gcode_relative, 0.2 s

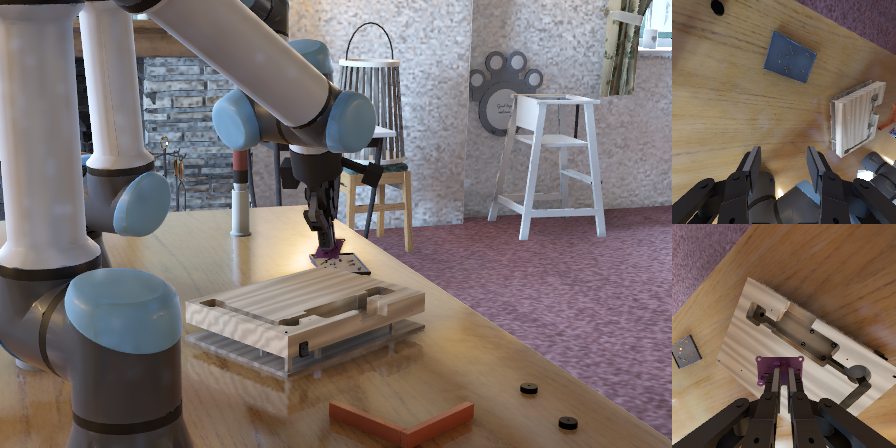R 406 -43 178, 21 25 -95, -49 -81 -32, 7. L 463 494 266, -10 -40 -91, 21 -90 38, 50. Camera -56 -1439 525, 32 92 -22, 95 -32 2

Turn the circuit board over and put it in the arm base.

T1 G91 G1 X-2.1 Y-4.9 Z-7.1 A-2.5 B4.2 C-6.3 S0.0
T2 G91 G1 X-2.6 Y30.7 Z4.6 A5.8 B-3.4 C4.1 S51.5
